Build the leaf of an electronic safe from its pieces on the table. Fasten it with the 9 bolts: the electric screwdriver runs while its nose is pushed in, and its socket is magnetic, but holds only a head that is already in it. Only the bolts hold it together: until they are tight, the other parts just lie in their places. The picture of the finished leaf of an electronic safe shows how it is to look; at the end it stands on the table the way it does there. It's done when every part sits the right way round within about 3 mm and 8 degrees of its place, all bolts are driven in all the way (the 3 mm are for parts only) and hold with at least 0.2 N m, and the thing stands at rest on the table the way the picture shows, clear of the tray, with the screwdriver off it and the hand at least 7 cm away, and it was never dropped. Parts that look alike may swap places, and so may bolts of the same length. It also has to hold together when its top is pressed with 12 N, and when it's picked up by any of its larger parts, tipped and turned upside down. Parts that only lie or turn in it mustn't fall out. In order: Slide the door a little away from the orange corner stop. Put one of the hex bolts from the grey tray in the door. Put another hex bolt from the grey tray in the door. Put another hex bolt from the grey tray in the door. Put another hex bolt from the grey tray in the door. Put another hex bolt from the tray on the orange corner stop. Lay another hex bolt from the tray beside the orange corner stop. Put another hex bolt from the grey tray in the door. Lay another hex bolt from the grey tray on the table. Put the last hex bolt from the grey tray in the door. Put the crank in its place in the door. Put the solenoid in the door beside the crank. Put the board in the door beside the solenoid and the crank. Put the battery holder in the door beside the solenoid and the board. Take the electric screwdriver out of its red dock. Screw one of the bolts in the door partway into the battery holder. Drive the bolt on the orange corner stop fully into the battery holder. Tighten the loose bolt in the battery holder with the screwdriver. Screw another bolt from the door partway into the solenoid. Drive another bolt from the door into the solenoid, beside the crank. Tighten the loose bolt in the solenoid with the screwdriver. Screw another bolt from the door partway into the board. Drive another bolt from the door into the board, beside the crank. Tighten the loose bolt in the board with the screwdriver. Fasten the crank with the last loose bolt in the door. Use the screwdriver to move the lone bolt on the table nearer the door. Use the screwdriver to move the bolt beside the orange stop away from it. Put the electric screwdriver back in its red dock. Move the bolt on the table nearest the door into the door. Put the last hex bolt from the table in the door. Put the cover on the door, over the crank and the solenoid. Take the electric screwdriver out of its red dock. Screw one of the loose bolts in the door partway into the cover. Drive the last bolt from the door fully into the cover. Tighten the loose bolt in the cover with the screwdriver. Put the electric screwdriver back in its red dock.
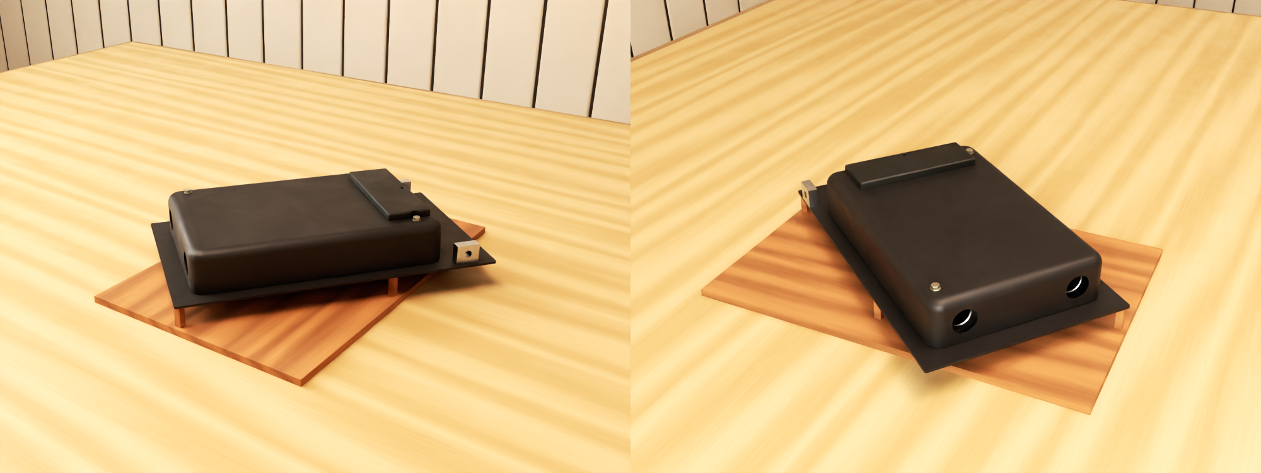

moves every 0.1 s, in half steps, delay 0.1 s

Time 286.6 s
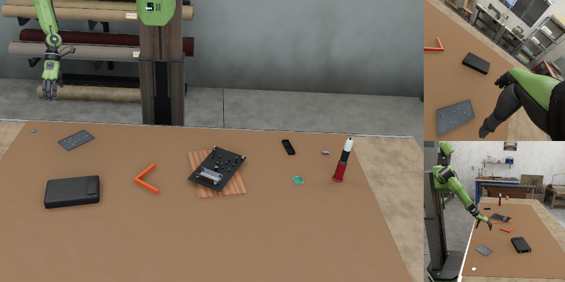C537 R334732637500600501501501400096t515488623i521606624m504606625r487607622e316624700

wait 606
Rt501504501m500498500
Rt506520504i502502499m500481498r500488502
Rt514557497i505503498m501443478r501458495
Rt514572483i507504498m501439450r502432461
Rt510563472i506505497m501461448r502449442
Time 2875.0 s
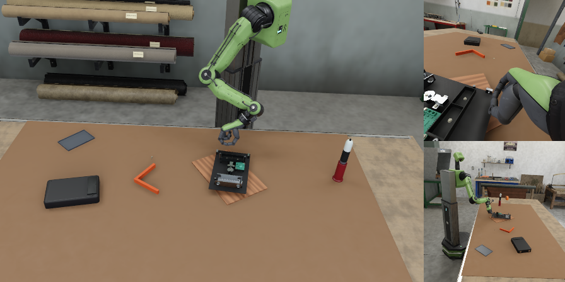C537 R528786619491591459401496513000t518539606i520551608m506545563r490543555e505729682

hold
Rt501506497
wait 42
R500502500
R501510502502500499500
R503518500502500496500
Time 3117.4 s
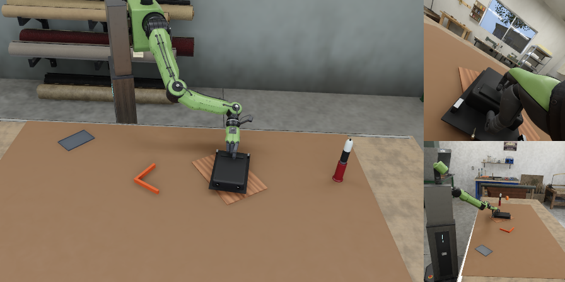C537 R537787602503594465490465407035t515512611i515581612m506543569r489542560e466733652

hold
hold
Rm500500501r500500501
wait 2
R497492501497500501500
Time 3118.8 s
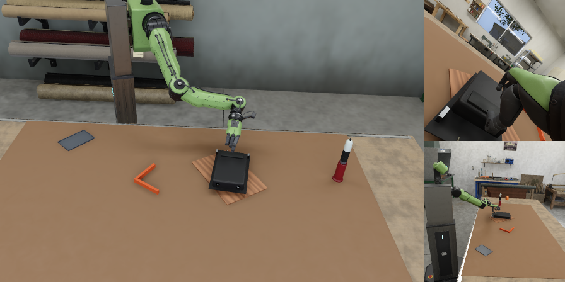C537 R534777602487592464489463408035t515513611i515581612m506543574r490541566e469730652

R493492501504504511500
R497498501
hold
hold
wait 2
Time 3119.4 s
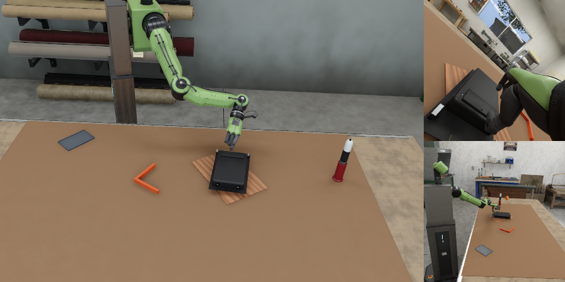C537 R533776602479592467489465407035t515513611i515581612m506543574r490541566e472730653

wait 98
R509498504501492503500
R525496509503478508500
R538492512506466511500
R542492514505462513500
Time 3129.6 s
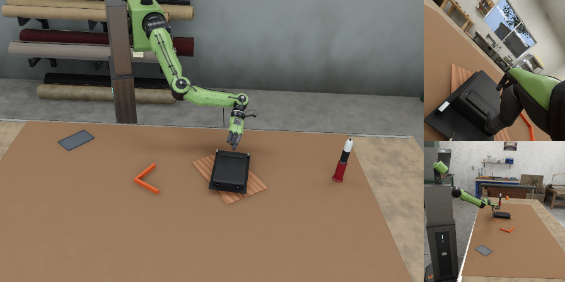C537 R537775603480592467504467406035t515513611i515581612m506543574r490541566e472730652

R544492515503462512500
R541492516503462512500
R541492516501464512500
R542492514500464511500
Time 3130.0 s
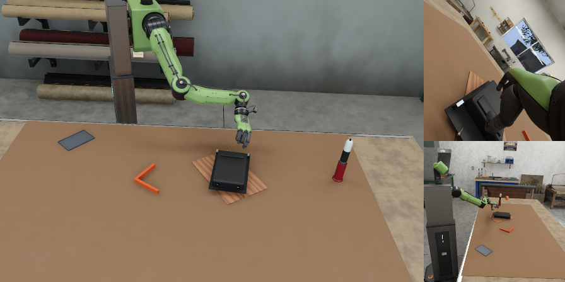C537 R545774606480591464528470409035t515513611i515581612m506543574r490541566e472729652

R542492514500462511500
R541490516497462512500
R540486519495464511500
R539484521493464510500
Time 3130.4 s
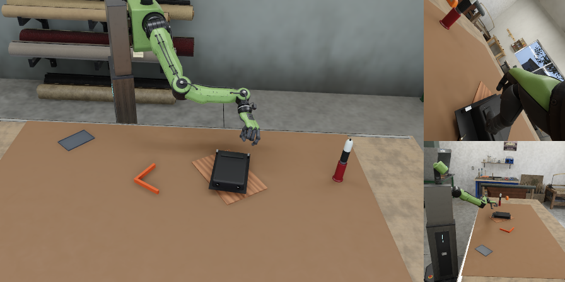C537 R553772609483589458554473420035t515513611i515581612m506543574r490541566e473729653

R539484521493462510500
R540484519491462511500
R539480521491464511500
R538478523489464510500
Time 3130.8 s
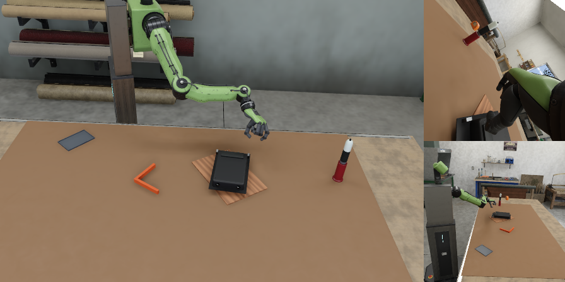C537 R562767613489585448577474442035t515513611i515581612m506543574r490541566e473729653

R535478524487464510500
R535476524486464507500
R535474524484466506500
R535474524483466508500
